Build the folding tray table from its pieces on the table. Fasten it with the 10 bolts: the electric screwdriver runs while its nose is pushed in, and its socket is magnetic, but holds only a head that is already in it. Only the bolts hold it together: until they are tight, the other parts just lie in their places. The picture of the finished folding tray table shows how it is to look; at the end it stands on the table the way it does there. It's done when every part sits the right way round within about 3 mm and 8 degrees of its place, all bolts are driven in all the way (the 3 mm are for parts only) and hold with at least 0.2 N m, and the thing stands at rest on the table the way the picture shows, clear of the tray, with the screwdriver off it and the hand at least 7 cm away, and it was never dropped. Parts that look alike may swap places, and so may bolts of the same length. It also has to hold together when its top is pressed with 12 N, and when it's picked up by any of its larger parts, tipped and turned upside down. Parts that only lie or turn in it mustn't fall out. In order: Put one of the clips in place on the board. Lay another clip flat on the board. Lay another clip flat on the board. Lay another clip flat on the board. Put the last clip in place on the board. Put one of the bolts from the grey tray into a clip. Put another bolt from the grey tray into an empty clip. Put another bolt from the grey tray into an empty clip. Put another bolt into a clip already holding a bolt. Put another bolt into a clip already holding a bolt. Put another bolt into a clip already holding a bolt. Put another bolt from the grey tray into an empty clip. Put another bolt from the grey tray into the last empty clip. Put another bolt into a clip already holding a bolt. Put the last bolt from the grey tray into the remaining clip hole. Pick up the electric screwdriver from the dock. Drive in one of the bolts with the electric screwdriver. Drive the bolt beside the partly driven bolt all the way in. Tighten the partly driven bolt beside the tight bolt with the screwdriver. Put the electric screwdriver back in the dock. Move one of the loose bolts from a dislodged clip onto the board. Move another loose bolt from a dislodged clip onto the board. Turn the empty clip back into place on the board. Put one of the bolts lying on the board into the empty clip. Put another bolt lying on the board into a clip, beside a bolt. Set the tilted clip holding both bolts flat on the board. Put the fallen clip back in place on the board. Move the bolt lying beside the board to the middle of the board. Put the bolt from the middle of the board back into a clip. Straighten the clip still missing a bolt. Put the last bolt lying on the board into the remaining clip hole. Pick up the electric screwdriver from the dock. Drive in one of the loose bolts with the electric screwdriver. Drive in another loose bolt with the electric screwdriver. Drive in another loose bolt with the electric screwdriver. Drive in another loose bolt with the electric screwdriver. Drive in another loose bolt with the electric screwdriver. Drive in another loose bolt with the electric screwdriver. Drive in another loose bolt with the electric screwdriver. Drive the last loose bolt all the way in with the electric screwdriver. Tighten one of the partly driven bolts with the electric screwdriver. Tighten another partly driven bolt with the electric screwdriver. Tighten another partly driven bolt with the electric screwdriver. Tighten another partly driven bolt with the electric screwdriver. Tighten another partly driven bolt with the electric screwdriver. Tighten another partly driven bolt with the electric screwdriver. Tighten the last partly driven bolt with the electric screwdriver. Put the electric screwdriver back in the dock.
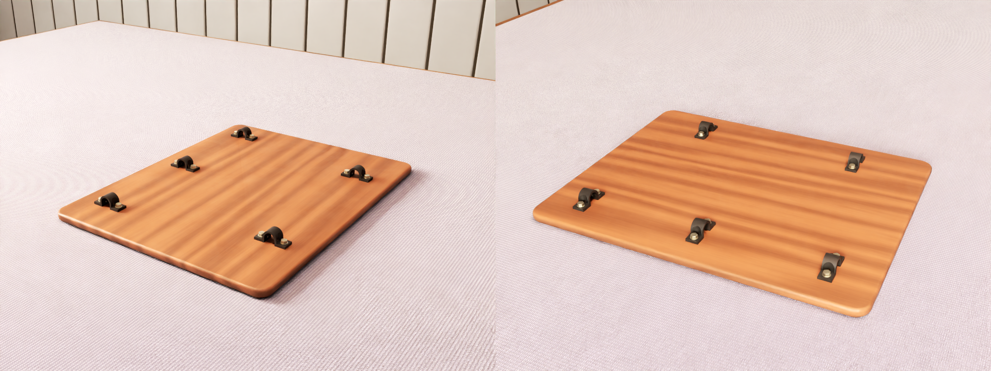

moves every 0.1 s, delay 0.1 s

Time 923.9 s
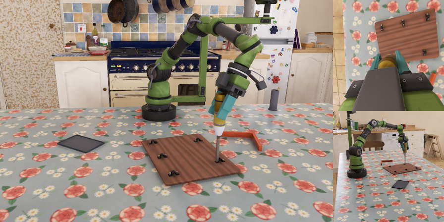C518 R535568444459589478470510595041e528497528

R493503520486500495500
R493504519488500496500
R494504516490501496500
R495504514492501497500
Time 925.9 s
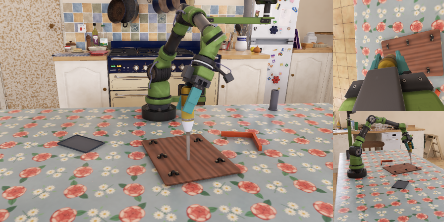C518 R507562433461589476470512595041e517496520

R481503481506500502500
R489501489504500502500
R496500495
hold
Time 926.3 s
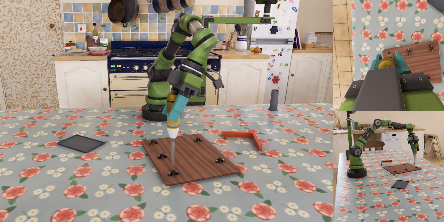C518 R499564427458589484470503595041e516503512

hold
hold
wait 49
R500499499
R499500496
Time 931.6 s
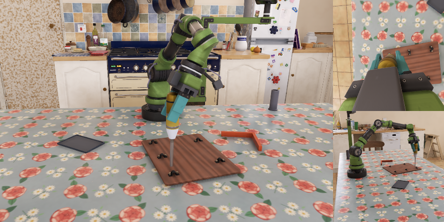C518 R499564426458589484470503595041e516503512

R498502492
R498502489
R498502489
R499502493
